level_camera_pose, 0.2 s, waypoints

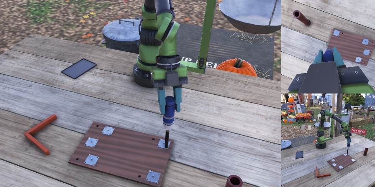R 79 536 584, 6 93 -36, -99 0 -16, 34. Camera 1502, -1 64 77, 100 1 0
R520634396506593464401500484034

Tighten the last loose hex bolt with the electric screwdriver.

R521632397508593464402500478000
